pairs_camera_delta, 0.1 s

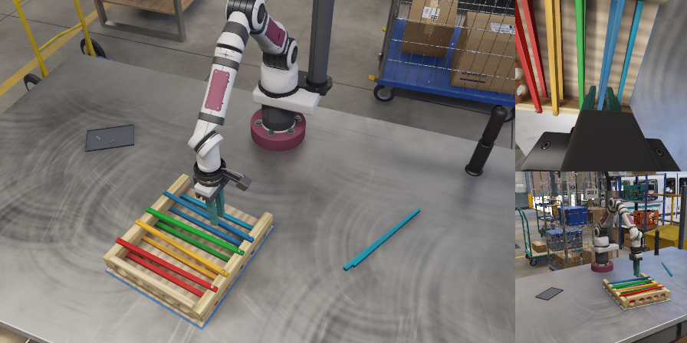R -96 108 1117, 4 69 72, 49 -64 59, 19. Camera 1741, -2 -68 -73

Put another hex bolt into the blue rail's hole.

position x=-36 y=-12 z=-4 rotation rx=-0.3 ry=-8.6 rz=-8.4 grip=+3
